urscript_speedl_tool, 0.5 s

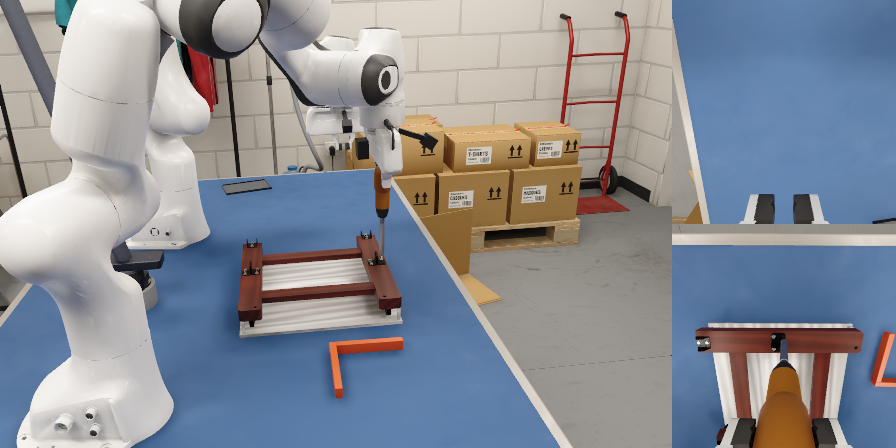R 84 367 1133, 2 100 0, 12 0 -99, 35. L 8 418 1584, 2 100 -8, -99 1 -11, 12. Camera 618, -1 38 93, 100 3 0

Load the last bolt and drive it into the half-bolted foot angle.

speedl(in_tool([0.000, 0.000, 0.000, 0.00, 0.00, 0.00]), a=5) # right
rq_move(255) # right
speedl(in_tool([-0.021, 0.013, -0.002, 0.01, -0.11, 0.00]), a=5) # left
rq_move(218) # left
